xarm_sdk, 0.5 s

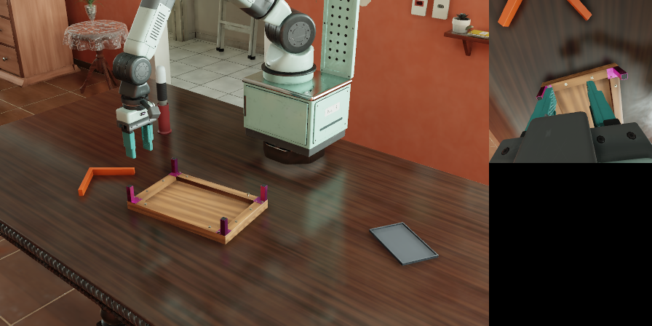R 478 -160 133, 0 0 -100, -100 -4 0, 50. Camera 1365 983 815, -67 -58 -46, -65 76 0
arm.set_servo_cartesian([478.2, -160.4, 132.7, -179.8, -0.2, -87.5])
arm.set_gripper_position(451)

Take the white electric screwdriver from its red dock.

arm.set_servo_cartesian([421.9, -254.4, 170.9, -179.7, -0.1, -90.8])
